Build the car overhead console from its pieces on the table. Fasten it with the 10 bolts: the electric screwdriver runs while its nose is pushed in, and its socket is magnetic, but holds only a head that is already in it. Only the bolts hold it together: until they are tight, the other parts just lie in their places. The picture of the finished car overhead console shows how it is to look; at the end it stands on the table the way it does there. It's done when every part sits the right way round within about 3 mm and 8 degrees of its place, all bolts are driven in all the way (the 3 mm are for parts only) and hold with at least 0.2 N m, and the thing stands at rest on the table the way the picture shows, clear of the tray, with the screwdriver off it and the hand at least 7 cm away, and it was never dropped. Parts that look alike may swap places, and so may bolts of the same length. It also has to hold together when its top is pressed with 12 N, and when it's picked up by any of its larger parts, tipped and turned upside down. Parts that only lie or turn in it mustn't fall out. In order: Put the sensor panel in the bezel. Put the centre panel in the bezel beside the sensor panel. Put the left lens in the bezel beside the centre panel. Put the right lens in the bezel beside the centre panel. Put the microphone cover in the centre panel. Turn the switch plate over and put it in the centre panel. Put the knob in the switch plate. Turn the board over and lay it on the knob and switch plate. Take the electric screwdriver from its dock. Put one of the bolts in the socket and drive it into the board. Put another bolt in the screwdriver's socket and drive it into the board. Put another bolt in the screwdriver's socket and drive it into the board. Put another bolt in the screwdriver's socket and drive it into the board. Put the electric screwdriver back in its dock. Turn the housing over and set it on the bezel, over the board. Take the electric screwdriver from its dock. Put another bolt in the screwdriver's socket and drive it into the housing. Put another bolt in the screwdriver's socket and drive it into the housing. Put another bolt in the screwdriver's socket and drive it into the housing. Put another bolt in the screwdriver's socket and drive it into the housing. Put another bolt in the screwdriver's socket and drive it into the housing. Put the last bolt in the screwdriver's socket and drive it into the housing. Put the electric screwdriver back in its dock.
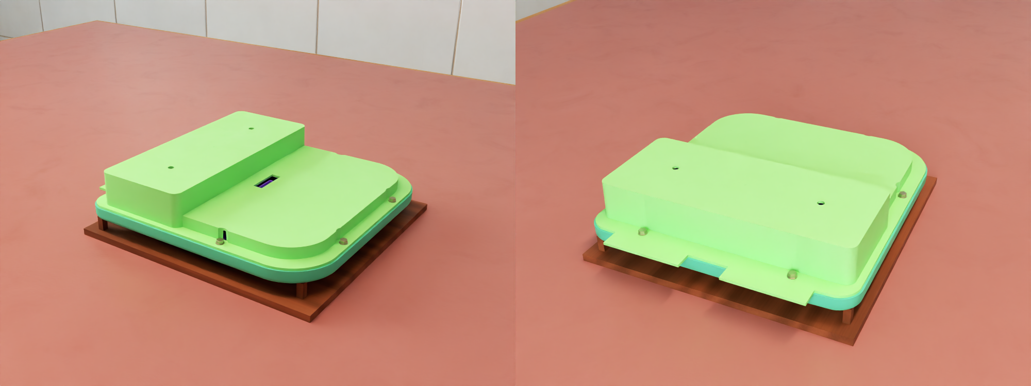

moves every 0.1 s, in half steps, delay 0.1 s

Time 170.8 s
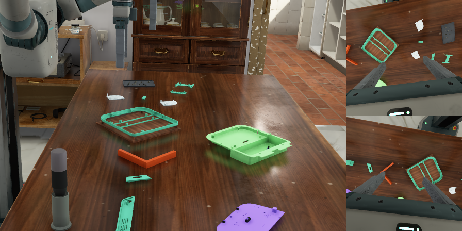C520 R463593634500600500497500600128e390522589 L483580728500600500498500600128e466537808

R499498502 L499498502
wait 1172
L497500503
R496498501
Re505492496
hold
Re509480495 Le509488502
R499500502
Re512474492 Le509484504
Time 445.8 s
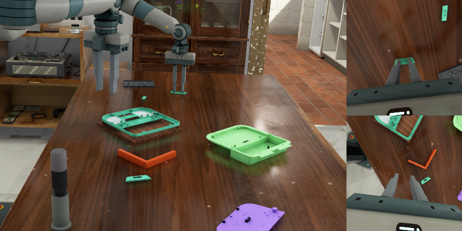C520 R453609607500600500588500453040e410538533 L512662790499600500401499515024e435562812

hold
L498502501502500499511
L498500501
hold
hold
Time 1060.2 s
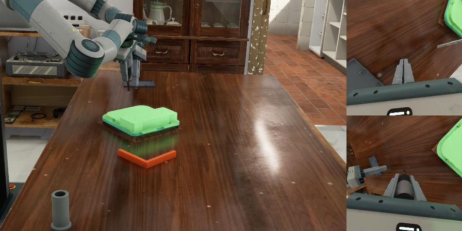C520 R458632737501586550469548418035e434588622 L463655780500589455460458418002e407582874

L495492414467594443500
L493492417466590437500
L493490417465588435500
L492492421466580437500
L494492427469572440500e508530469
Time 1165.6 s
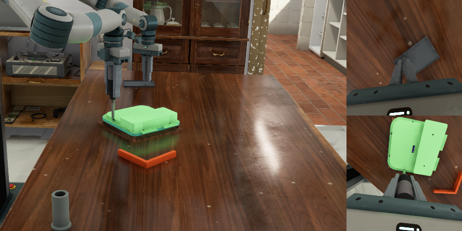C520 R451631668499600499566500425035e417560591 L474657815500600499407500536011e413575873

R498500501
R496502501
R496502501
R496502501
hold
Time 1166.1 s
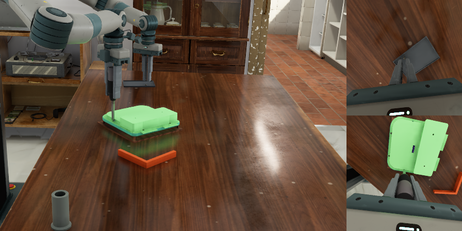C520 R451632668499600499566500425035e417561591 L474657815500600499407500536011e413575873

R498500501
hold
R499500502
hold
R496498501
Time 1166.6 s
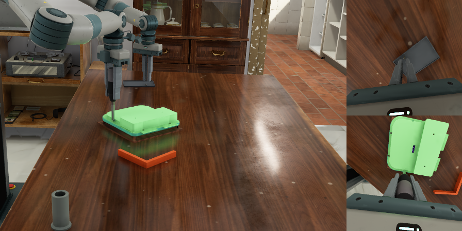C520 R451633668499600499566500425035e417561591 L474657815500600499407500536011e413575873

hold
R496498499
hold
R498500501
hold
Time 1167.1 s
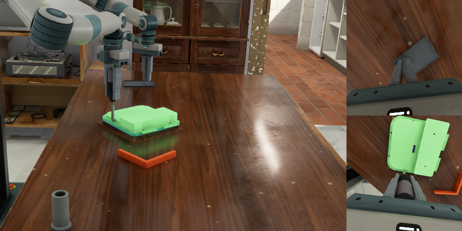C520 R451633668499600499566500425035e417561591 L474657815500600499407500536011e413575873

hold
R498498501
hold
R498500501
hold
R498496501
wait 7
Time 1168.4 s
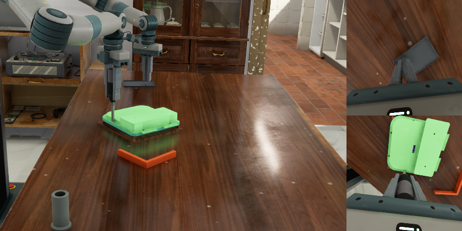C520 R451634668499600499566500425035e417561591 L474657815500600499407500536011e413575873

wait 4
R498498501
R498502501
R498508501
R498510499
R498510499
hold
hold
hold
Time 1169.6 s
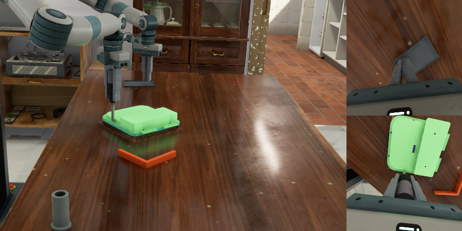C520 R451635668499600500567500425035e417562591 L474657815500600499407500536011e413575873

hold
R498506501
hold
hold
R498506499
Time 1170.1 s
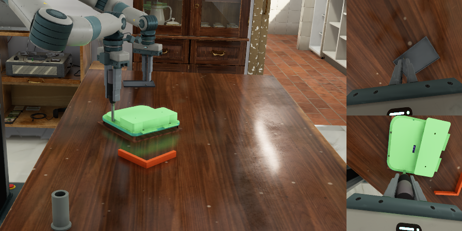C520 R451635668499600499567500425035e417562591 L474657815500600499407500536011e413575873

hold
R498506499
hold
R498506501
hold
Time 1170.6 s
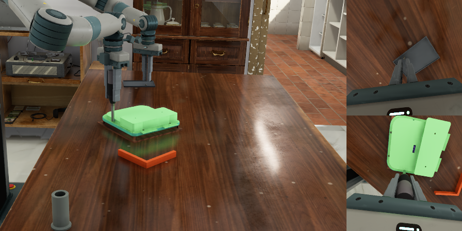C520 R451635668499600500567500425035e417562591 L474657815500600499407500536011e413575873

R498508501
hold
R498506499
hold
R498506499
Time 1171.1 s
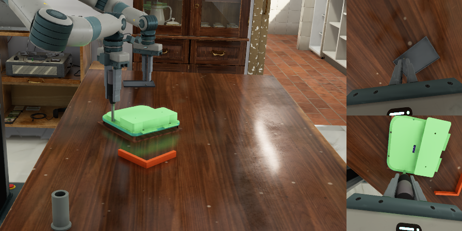C520 R451635668499600499567500425035e417562591 L474657815500600499407500536011e413575873

hold
hold
hold
R498508501
hold
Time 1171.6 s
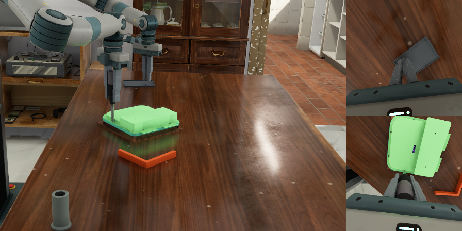C520 R451635668499600499567500425035e417562591 L474657815500600499407500536011e413575873

hold
R498506499
hold
hold
hold
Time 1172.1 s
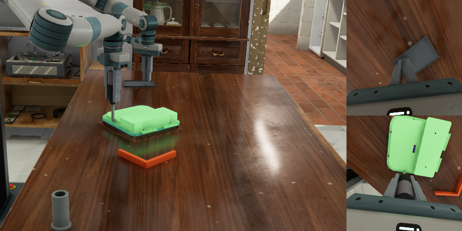C520 R451636668499600499567500425035e417562591 L474657815500600499407500536011e413575873

hold
R498508499
hold
hold
hold
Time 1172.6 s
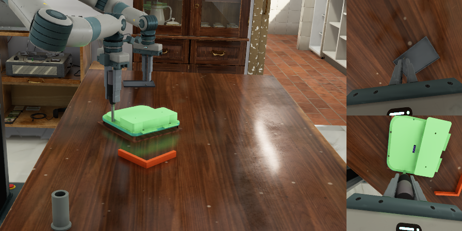C520 R451636668499600499567500425035e417562591 L474657815500600499407500536011e413575873

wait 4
Re466596520
hold
R498506499
hold
hold
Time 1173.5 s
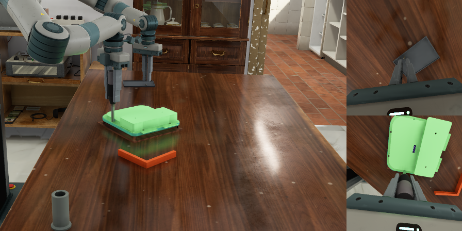C520 R451636668499600499567500425035e413572593 L474657815500600499407500536011e413575873

hold
hold
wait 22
L498500501
R498500499 L498508501
R498494499502500499500 L498518501
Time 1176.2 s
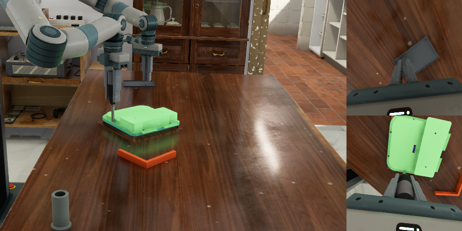C520 R451636668499600499567500425035e412574593 L474657815500600499407500536011e413575873

R496494493510500497500 L498522501
R494498487519500493500 L498520499
R490500480526500491500 L498516501
R487500477532500487500 L498514501
R487502475532500487500 L499510502
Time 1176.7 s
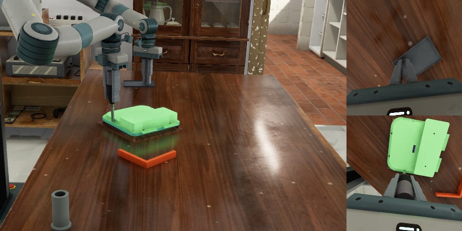C520 R450635666502600508567505426035e406570588 L474661815500600499407500536011e413577872

R487506475532500487500 L498506501
R489506476530500489500 L498502501
R489506476528500490500 L498500501500500500495
R490506478525500491500
R492506477521500492500
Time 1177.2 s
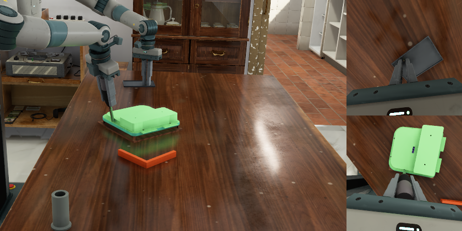C520 R448636661511594534568518428035e386557576 L474663815500600499407500536010e413577872

R493500483
R495490489504500499500
R496472493
R496450495 L501498502500502500500
R498428515 L499490502500506500500
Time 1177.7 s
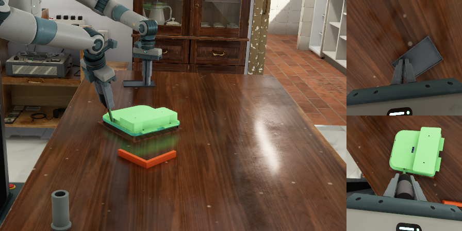C520 R447636658514589542568522430035e380550573 L474663815500600500407500536006e413577872

R503414541501500502500 L499482504500516500500
R509412576503498503500 L500482508499534498500
R514422602504498505500 L502488514500554500500
R515442622504498505500 L502494514500564500500
R518462630504498507500e615592561 L502498514500564500500
